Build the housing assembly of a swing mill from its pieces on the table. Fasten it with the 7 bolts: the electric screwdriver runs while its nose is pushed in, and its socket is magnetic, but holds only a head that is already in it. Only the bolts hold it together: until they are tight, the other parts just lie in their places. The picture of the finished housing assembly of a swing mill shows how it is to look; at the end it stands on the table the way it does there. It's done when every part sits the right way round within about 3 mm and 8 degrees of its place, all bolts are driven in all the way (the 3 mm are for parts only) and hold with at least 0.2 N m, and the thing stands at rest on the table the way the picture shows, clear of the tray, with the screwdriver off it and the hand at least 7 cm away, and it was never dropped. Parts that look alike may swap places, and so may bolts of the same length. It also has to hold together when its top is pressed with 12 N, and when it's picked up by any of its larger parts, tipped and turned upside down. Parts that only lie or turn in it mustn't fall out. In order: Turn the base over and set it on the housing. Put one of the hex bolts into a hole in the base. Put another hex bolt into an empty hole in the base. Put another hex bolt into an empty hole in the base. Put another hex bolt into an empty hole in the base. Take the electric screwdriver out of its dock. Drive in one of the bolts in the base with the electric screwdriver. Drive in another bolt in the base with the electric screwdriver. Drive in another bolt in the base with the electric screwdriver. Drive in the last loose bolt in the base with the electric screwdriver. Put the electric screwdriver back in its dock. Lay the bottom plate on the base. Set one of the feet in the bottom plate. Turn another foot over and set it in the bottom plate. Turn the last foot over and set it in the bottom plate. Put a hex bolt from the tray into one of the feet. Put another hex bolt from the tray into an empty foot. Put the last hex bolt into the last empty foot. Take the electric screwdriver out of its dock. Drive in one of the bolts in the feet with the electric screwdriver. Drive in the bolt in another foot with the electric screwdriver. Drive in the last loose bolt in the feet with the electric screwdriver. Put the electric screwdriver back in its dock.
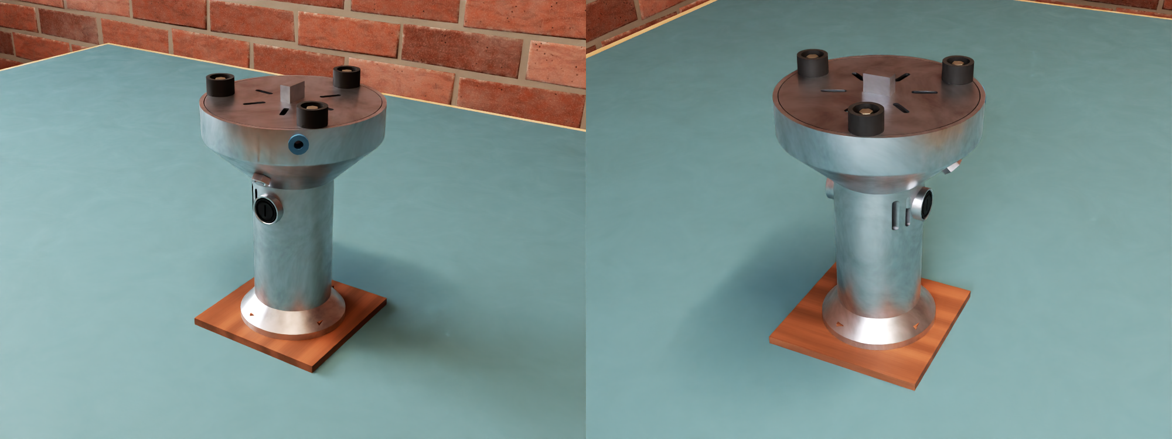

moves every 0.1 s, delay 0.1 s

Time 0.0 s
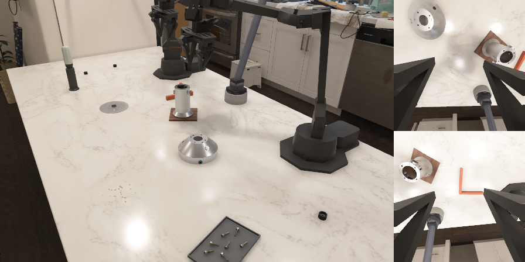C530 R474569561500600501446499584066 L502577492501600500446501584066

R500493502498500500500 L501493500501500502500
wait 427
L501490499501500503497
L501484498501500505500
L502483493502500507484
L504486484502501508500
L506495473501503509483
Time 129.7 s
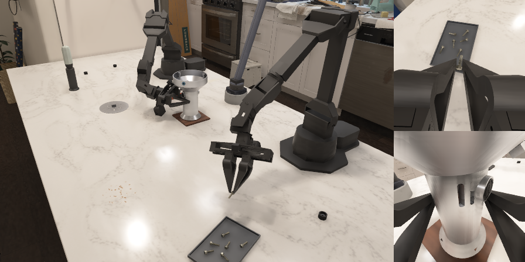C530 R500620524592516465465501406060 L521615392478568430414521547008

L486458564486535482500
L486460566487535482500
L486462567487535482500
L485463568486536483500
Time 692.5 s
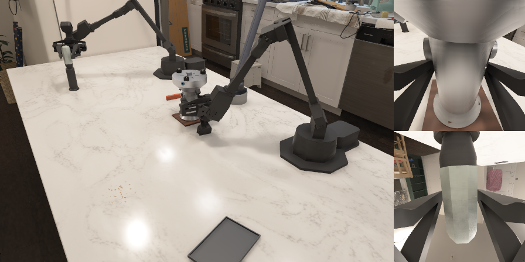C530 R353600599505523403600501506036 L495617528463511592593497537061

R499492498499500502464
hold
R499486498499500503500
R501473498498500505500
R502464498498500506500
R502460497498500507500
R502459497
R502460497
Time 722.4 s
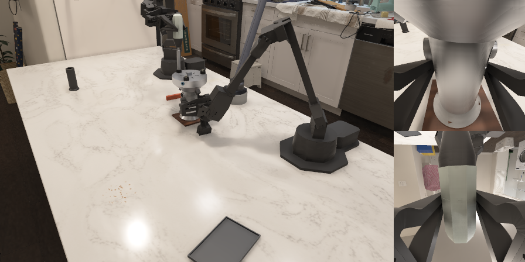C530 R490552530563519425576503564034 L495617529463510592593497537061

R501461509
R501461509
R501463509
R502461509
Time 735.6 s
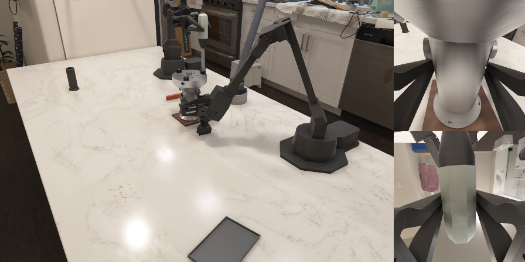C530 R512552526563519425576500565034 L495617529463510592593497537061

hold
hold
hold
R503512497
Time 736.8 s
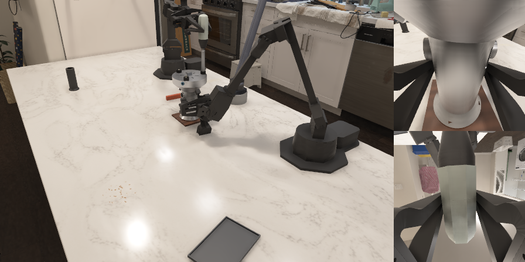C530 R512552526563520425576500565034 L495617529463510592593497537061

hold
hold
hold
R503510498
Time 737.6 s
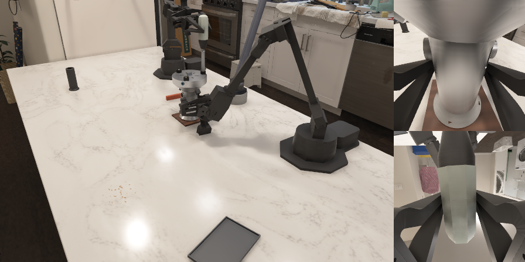C530 R512553526563520425576500565034 L495617529463510592593497537061

hold
hold
hold
hold
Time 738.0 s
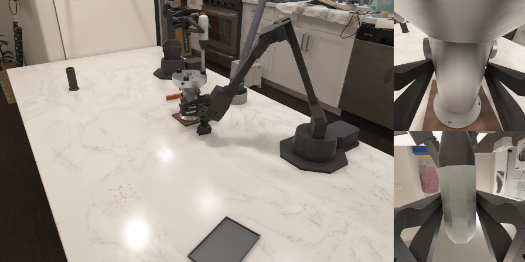C530 R512553525563520425576500565034 L495617529463510592593497537061

hold
hold
hold
hold
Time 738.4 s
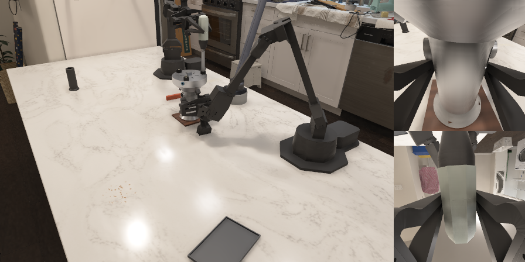C530 R512553525563520425576500565034 L495617529463510592593497537061

hold
R502508499
R500510501502500502500
R499511501502500501500
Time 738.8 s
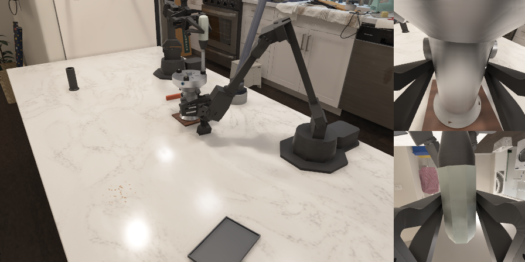C530 R512553525563520425576500565034 L495617529463510592593497537061

hold
hold
hold
R499511501
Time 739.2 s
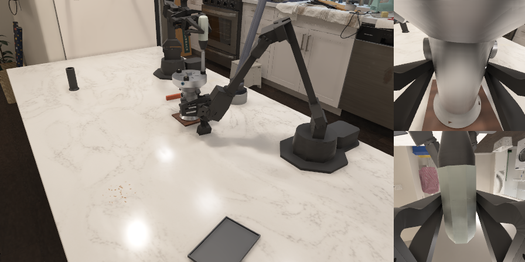C530 R512553526563520425576499565034 L495617529463510592593497537061

hold
hold
R500511500
hold
hold
hold
R500512500
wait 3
R499512500
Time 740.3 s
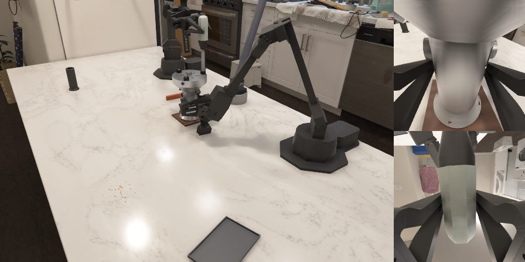C530 R512553526563520425576499565034 L495617529463510592593497537061

hold
hold
hold
hold
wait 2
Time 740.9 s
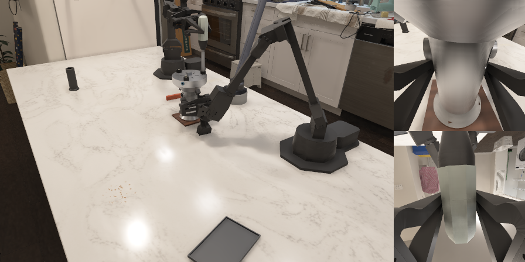C530 R512553526563520425576499565034 L495617529463510592593497537061

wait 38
R500512500
hold
R500511500
R500496502499500501500
R499476505496500499500
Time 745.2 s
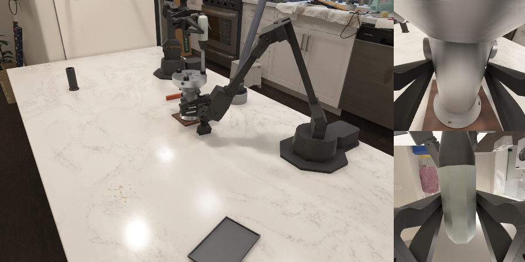C530 R512553526563520425576499565034 L495617529463510592593497537061

R499465508494500499500
R499459510493500498500
R500459511
R499457511
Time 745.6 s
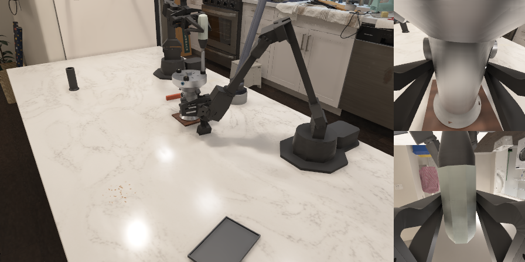C530 R512552526563520425576499564034 L495617529463510592593497537061

R499456510
hold
R499456510
R498454510
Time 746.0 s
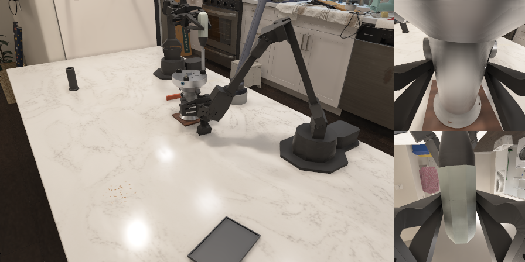C530 R512550526563520425576499564034 L495617529463510592593497537061

R494457502494500499500
R490464492495500499500
R483470482
R478479473496500498500
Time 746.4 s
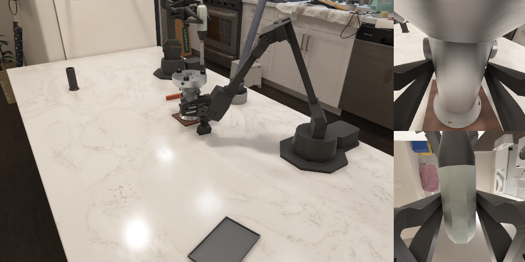C530 R511544525564518425576500565034 L495617529463510592593497537061

R474483470
R472483469495500498500
R473484471
R475487474
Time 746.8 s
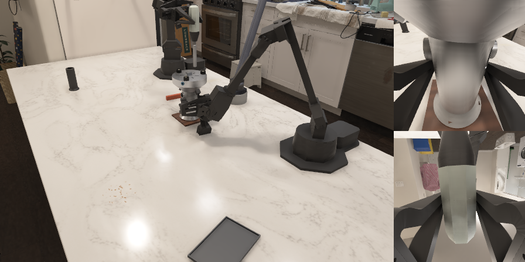C530 R502543514564517425576500565034 L495617529463510592593497537061

R481488481495500498500
R488488488
R494486495
hold
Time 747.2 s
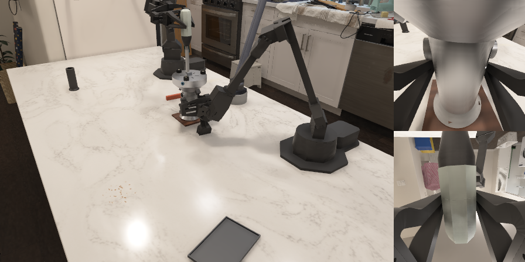C530 R498545508564516425576500565034 L495617529463510592593497537061

hold
hold
hold
hold
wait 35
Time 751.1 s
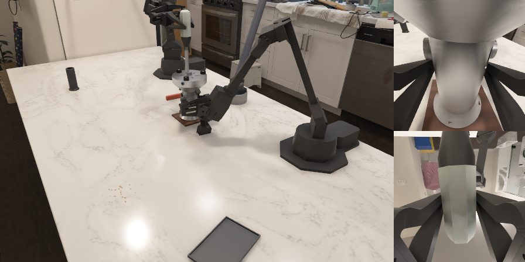C530 R497545507564516425576500565034 L495617529463510592593497537061

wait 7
R499481505
R499475510495500499500
R499469516493501500500
R498469521492501500500
R497468525491501500500
R496466526490501500500
R495468524490501500500
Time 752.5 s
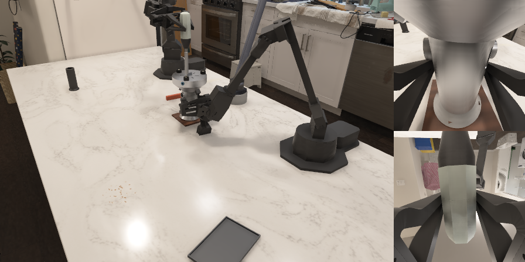C530 R497547509564516425576502565034 L495617529463510592593497537061

R496470521491501499500
R497471518
hold
hold
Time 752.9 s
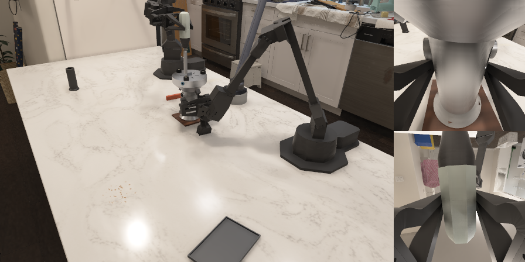C530 R496548512564514424576505565034 L495617529463510592593497537061

R498467513493501499500
hold
hold
R499466512
hold
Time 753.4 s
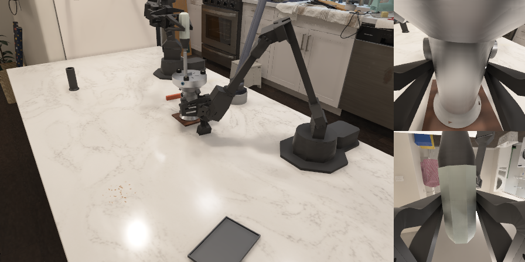C530 R496548512564514424576505565034 L495617529463510592593497537061

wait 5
R500470510
R500476507495501498500
R500480506
R500482506496501498500
R499483506
R499484506
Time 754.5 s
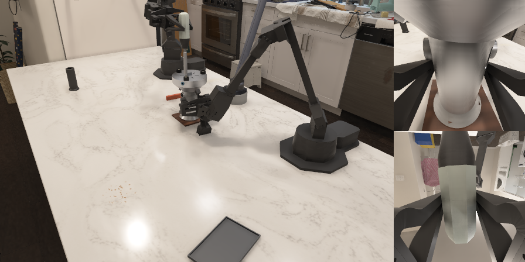C530 R496548512563513424576505564034 L495617529463510592593497537061

R500485506
R500485506497501499500
R500485506
R501484507498500499500
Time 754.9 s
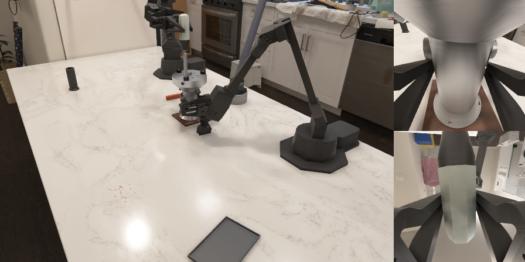C530 R496550512563513424577504564034 L495617529463510592593497537061

R500482506497500500500
R499479505497501500500
R498479504496502500500
R497481503
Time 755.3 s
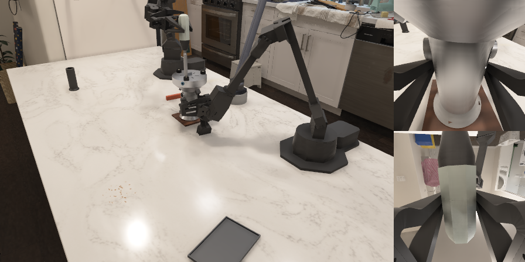C530 R496550512563513423577503564034 L495617529463510592593497537061

R498483504
R501483506495500499500
R503484507
R504484508496498498500
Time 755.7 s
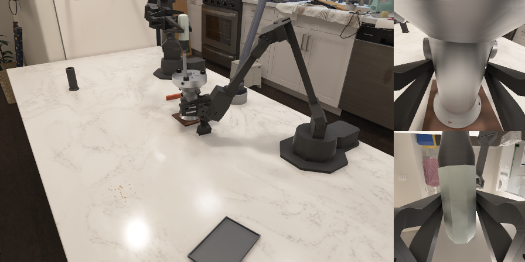C530 R495550512562513423578504563034 L495617529463510592593497537061

R504484509
R504485509497498500500
R503483508
R501480506497500500500
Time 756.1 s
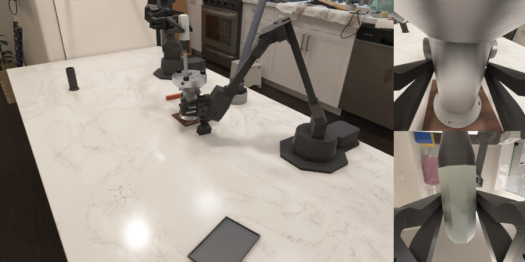C530 R496550512563512423577504564034 L495617529463510592593497537061

R499479505497501501500
R498478504497502501500
R498480504497502500500
R499483504
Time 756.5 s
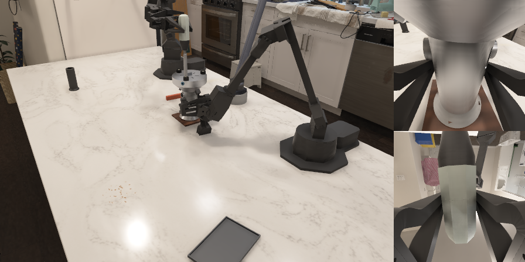C530 R496550512563513423577504564034 L495617529463510592593497537061

R500486505497501500500
R501489506497500500500
R503493506498499500500
R503498506
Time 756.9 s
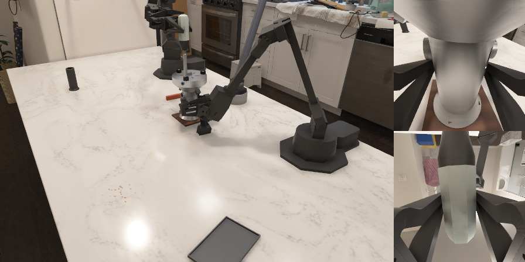C530 R495550512562513423578504563034 L495617529463510592593497537061

R503502505500499500500
R503505503
R502507502501499501500
R502508502502499501500
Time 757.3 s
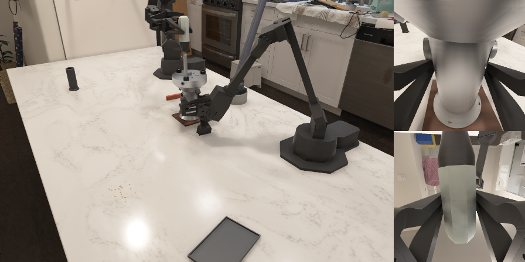C530 R496551512562512423577504563034 L495617529463510592593497537061

R502511499503499501500
R502514495505499502500
R502515491507499501500
R503514489509499501500
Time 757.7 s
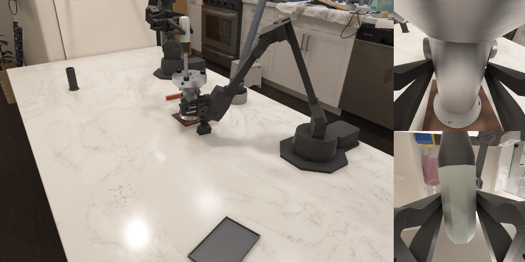C530 R496552512563514423577505564034 L495617529463510592593497537061

R504514489509498502500
R506515489508498502500
R505515490507498502500
R505515492506498502500
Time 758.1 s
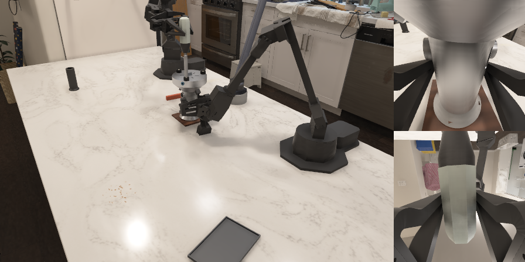C530 R497552509563518424577501564034 L495617529463510592593497537061

hold
hold
hold
hold
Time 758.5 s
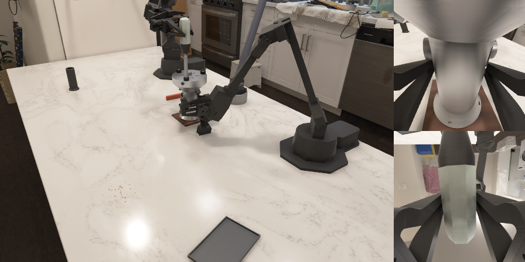C530 R497552508563520425576499564034 L495617529463510592593497537061

hold
hold
hold
hold
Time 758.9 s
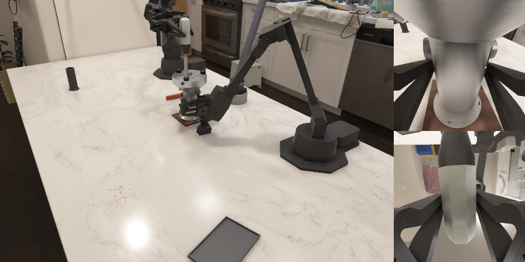C530 R497552508563520425576499565034 L495617529463510592593497537061

hold
hold
R503513498
hold
